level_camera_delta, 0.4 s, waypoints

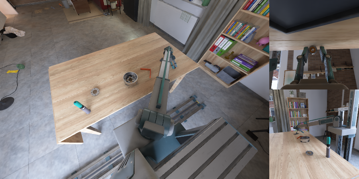R 508 823 838, 45 63 -63, 81 0 58, 36. Base. Camera 844, 0 85 52, 100 0 0

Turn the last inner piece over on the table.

R504492495549500535500
